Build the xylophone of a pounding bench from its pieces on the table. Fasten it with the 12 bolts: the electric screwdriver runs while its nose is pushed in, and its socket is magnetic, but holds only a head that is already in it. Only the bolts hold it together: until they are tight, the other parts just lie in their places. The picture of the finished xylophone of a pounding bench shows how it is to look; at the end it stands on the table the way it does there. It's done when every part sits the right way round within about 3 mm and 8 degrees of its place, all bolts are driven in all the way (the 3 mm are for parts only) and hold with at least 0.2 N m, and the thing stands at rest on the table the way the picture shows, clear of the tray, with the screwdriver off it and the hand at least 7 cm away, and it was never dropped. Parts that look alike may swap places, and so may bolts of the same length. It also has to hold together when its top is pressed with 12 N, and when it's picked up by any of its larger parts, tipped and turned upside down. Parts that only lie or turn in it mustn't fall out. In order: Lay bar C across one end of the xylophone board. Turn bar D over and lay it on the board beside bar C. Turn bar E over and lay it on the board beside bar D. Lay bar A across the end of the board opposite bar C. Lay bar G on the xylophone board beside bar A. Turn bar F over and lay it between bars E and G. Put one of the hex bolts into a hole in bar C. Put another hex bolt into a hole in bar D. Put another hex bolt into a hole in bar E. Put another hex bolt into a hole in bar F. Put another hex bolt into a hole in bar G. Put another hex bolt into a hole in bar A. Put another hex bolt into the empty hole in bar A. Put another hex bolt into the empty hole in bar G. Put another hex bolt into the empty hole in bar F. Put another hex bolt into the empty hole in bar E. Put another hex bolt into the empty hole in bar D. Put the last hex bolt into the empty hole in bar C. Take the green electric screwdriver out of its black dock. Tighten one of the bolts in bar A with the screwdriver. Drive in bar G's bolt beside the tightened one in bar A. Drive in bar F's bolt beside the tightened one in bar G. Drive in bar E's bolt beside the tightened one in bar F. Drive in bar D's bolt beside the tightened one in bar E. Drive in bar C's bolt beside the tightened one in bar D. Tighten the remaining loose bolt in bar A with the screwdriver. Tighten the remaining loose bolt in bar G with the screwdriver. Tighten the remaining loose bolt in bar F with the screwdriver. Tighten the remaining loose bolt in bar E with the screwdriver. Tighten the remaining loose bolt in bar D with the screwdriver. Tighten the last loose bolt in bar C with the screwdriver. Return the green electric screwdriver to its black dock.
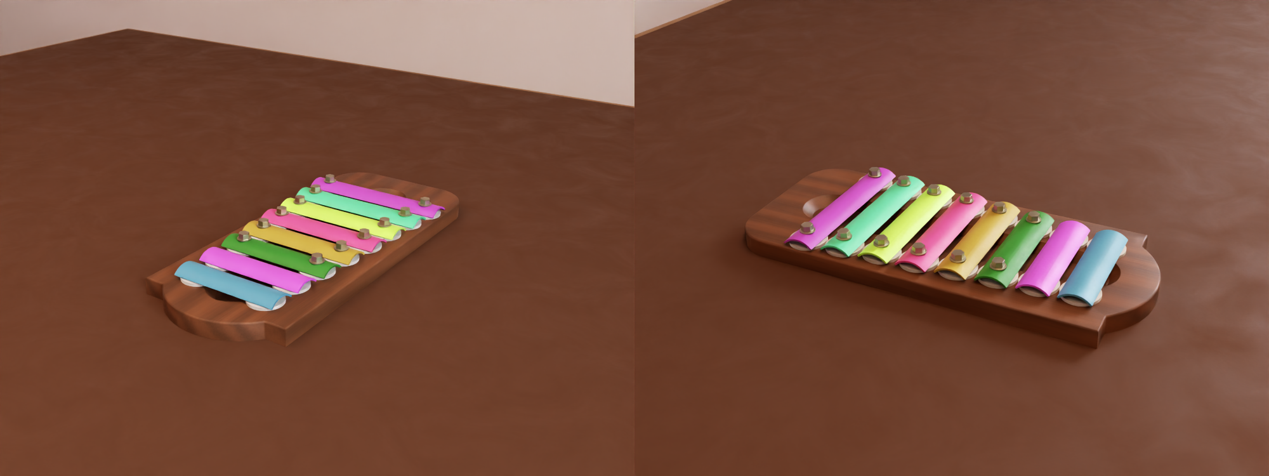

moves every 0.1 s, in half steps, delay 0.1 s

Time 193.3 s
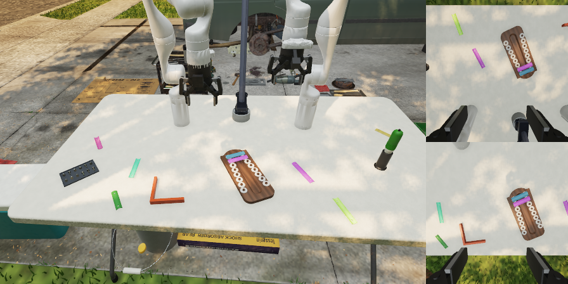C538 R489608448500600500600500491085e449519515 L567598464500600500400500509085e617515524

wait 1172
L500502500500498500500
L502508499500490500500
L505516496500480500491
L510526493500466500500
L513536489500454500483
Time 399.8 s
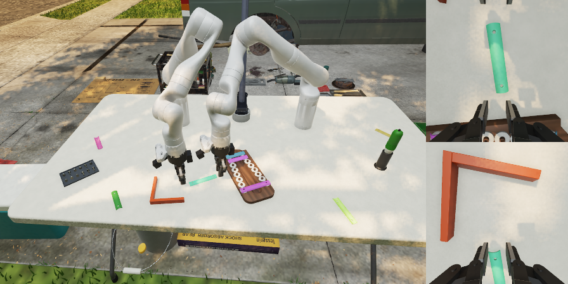C538 R465683430504600501478500597028e494550478 L504682439497600500477500597028e535562500

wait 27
R500500500500498500480 L500500500500500500480
R502502499500496500500 L500502504500498500500
R503504496500492500500 L501504506500492500500
R506506495500488500500 L501506511500488500500
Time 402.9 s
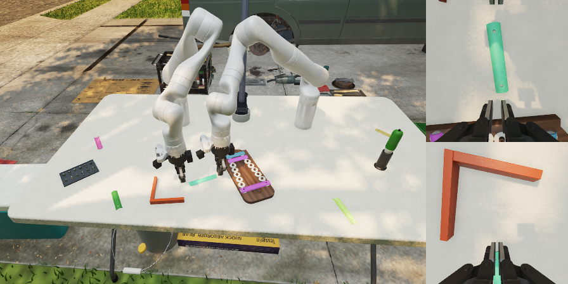C538 R466683430504600501476500597006e494550478 L504683440497600500476499597005e535561500

R509510496500486500500 L500510513500486500500
R511516495500486500500 L498516514500486500500
R507520496500488500500 L500520509500488500500
R504518498 L501520502
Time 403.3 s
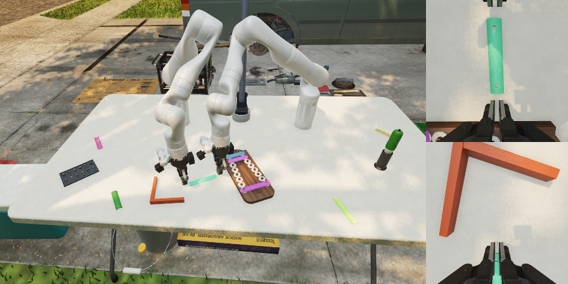C538 R467686428504600502466500594006e494551477 L504685442497600499466500594007e534562503

R504516500 L498518501
R505510502 L496510500
R508502503 L492502497
R511500504 L489500496e493510504
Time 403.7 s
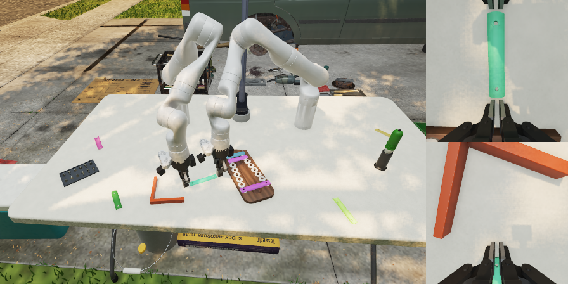C538 R468688429504600502465500594006e494553476 L503688442497600499465500594007e533564502

R508500503 L492500497
R505500502
R505496502 L495496498
R505490502 L496490500
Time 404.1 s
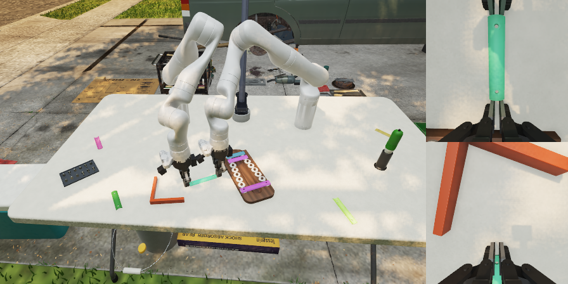C538 R469688429503600501465500594006e495553476 L503688442497600500464499593007e532566503

R505484502 L493484499
R504484500 L493478499
R505486502 L493482499
L495486498
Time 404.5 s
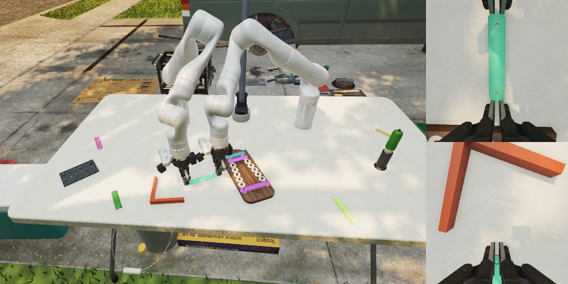C538 R469685429503600501465500594006e495551478 L503685442498600500464499593007e532565503

R505496502
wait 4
L494498501
hold
hold
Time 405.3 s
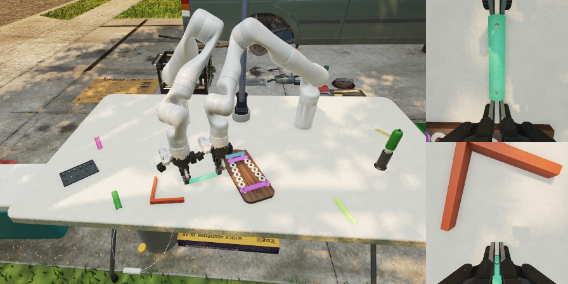C538 R469685429503600501465500594006e495551478 L503685442497600500464499593007e533564503

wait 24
L495496498
R507492501 L496488497
R511484499 L499480498
R521472497 L509470496
R535470498 L522468496
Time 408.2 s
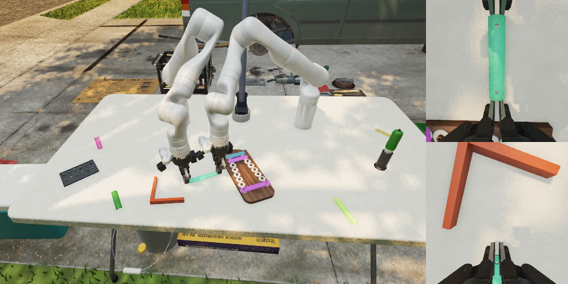C538 R469683429503600501465500594006e495550479 L503683442497600500464500593007e533563504

R554478496 L543476492
R571492494 L559488489
R585500492e546516517 L572498487
R587502491500502500500 L573496486499502503500
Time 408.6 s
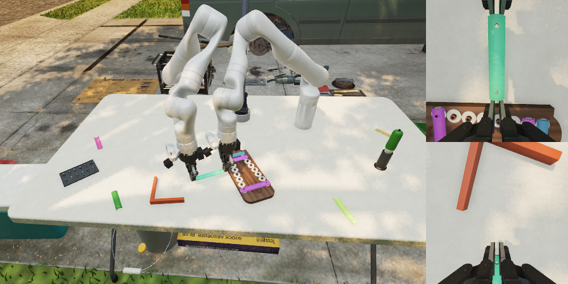C538 R478679428503600501465500594006e499549483 L512679440497600500465500594007e538557503

R590502492 L576496487
R590500492 L576496487498502501500e541466475
R590498492501500497500 L578498486e548466470
R587500491 L575496485500502500500
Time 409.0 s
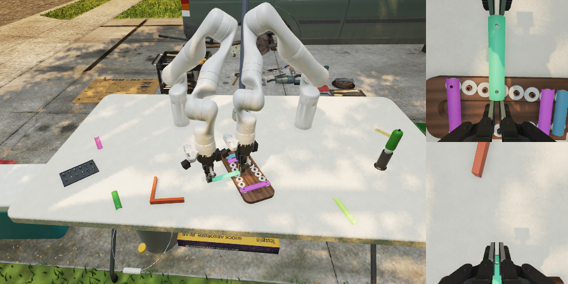C538 R495679425503600501466500594006e509553487 L529679438497600499465500594007e545550499

R585500492 L573496486
R581502492 L570498488498502501500
R571506494500500500500 L559500489
R558508496 L547504490
